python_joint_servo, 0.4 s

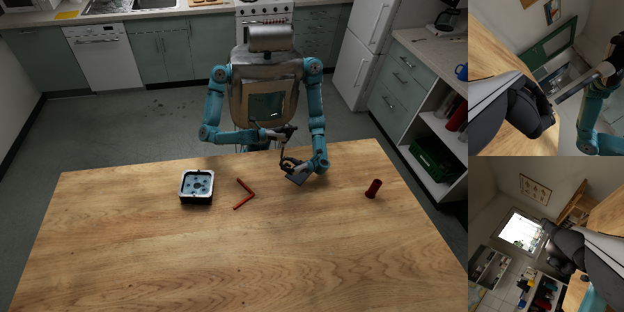R joints 45 19 -35 107 104 -38 54, 458 57 1115, -45 84 29, 87 49 -8, 0, tips 67 95 79, 21 31 70, 5 32 60. L joints 35 8 -19 65 116 -75 1, 485 3 906, -56 -80 21, -82 57 -3, 0, tips 18 -41 106, 19 -53 108, 7 -45 63. Torso joints 251. Base. Camera 1314 -293 1902, -66 6 -75, 12 99 -3
right.servo_j([0.790, 0.337, -0.620, 1.872, 1.807, -0.659, 0.940])
right.gripper.move(0.000)
right.move_thumb(0.067, 0.095, 0.079)
right.move_index(0.021, 0.031, 0.070)
right.move_middle(0.005, 0.032, 0.060)
left.servo_j([0.618, 0.136, -0.324, 1.137, 2.028, -1.308, 0.010])
left.gripper.move(0.000)
left.move_thumb(0.018, -0.041, 0.106)
left.move_index(0.019, -0.053, 0.108)
left.move_middle(0.007, -0.045, 0.063)
torso.move(0.251)
base.move(0.000, 0.000, 0.000)

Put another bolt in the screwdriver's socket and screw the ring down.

right.servo_j([0.793, 0.339, -0.621, 1.874, 1.805, -0.659, 0.943])
right.move_thumb(0.064, 0.096, 0.080)
right.move_index(0.022, 0.032, 0.064)
right.move_middle(0.006, 0.035, 0.057)
left.servo_j([0.603, 0.157, -0.329, 1.218, 1.996, -1.261, 0.050])
left.move_thumb(0.022, -0.056, 0.097)
left.move_index(0.022, -0.037, 0.095)
